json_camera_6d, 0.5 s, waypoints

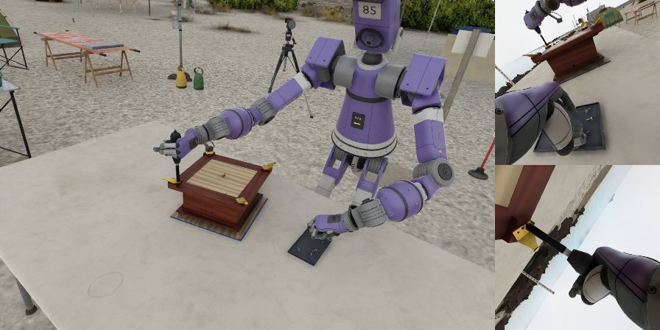R -295 -48 1047, -100 4 -1, 3 56 -83, 0, tips 12 50 118, 20 32 117, 7 41 73, -10 38 70. L 244 246 1106, -16 74 65, 95 30 -12, 3, tips 18 -34 107, 18 -60 108, 7 -43 74, -10 -40 66. Base. Camera 763, 7 -87 -49
{"right": {"position": [-0.295, -0.048, 1.047], "rotation": [0.030, 0.828, 0.561, 0.028, 0.560, -0.828], "gripper": 0.000, "thumb": [0.012, 0.050, 0.118], "index": [0.020, 0.032, 0.117], "middle": [0.007, 0.041, 0.073], "ring": [-0.010, 0.038, 0.070]}, "left": {"position": [0.244, 0.246, 1.106], "rotation": [0.283, -0.598, 0.750, 0.946, 0.302, -0.116], "gripper": 0.003, "thumb": [0.018, -0.034, 0.107], "index": [0.018, -0.060, 0.108], "middle": [0.007, -0.043, 0.074], "ring": [-0.010, -0.040, 0.066]}, "base": [0.000, 0.000, 0.000]}

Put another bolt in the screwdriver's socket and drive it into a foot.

{"right": {"position": [-0.295, -0.044, 1.050], "rotation": [0.017, 0.826, 0.564, 0.024, 0.564, -0.826], "gripper": 0.000, "thumb": [0.029, 0.070, 0.106], "index": [0.022, 0.023, 0.111], "middle": [0.007, 0.041, 0.070], "ring": [-0.010, 0.039, 0.065]}, "left": {"position": [0.244, 0.246, 1.106], "rotation": [0.283, -0.599, 0.750, 0.946, 0.301, -0.116], "gripper": 0.003, "thumb": [0.018, -0.034, 0.107], "index": [0.018, -0.060, 0.108], "middle": [0.007, -0.043, 0.074], "ring": [-0.010, -0.040, 0.066]}, "base": [0.000, 0.000, 0.000]}
